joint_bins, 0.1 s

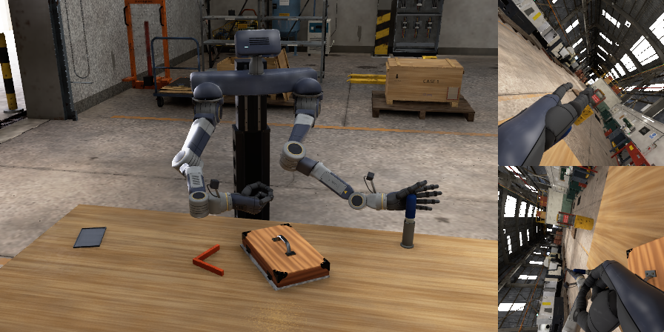R joints 19 67 -54 24 140 -91 22, 608 -62 288, -54 78 32, 68 62 -39, 0, tips 17 40 106, 20 51 107, 7 45 63, -10 43 56, -22 42 51. L joints -23 64 107 61 136 -36 -119, 639 483 195, 90 43 5, 43 -90 -11, 48, tips 69 -88 86, 34 -145 93, 6 -156 99, -23 -144 99, -49 -121 85. Torso joints 554. Base. Camera 2121 -371 946, -92 15 -35, 16 99 -1

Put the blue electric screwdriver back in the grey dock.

128 128 128 128 128 128 128 0 128 128 128 128 128 128 128 128 128 128 128 128 128 128 128 126 127 128 131 128 129 130 129 128 128 128 128 128 128 128 128 128 128 128 128 128 128 128 128 128 128 128
